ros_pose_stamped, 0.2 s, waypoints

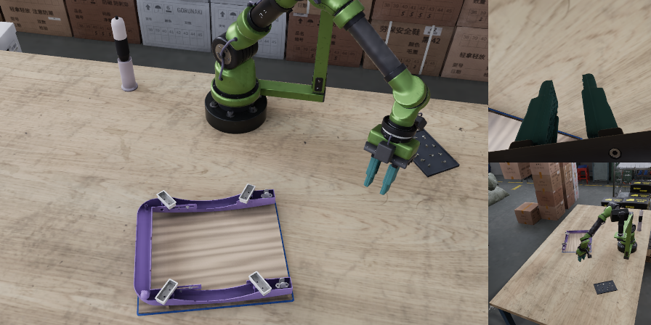R 292 371 103, 24 -13 -96, 45 89 -1, 28. Camera 1114 230 961, -69 -13 -71, -18 98 0
pose: {position: {x: 0.2923, y: 0.3710, z: 0.1027}, orientation: {x: 0.229, y: 0.964, z: -0.035, w: 0.133}}
gripper: {position: 0.0278}

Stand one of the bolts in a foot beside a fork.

pose: {position: {x: 0.2548, y: 0.4017, z: 0.1027}, orientation: {x: 0.208, y: 0.968, z: -0.034, w: 0.139}}
gripper: {position: 0.0248}
